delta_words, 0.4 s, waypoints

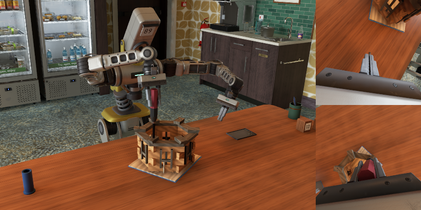R -8 481 1342, 12 95 -28, -92 0 -40, 30. L 344 687 1685, -39 87 -29, -82 -18 55, 2. Base. Camera 827, 0 34 94, 100 -1 0

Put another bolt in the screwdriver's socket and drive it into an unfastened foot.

R down 6 tipaway 0 close 30 L left 57 up 26 near 50 tipnear 14 cw 16 tipleft 1 close 2
